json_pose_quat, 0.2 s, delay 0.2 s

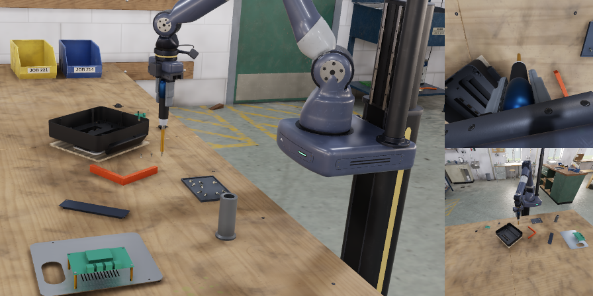R 453 -251 174, 0 0 -100, -30 96 0, 34. Base. Camera 1024 1420 664, -39 -86 -33, -92 39 8
{"arm": {"position": [0.453, -0.251, 0.174], "rotation": [0.002, 0.150, -0.989, -0.002], "gripper": 0.034}, "base": [0.000, 0.000, 0.000]}

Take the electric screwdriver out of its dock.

{"arm": {"position": [0.463, -0.251, 0.180], "rotation": [0.001, 0.150, -0.989, -0.001], "gripper": 0.000}}
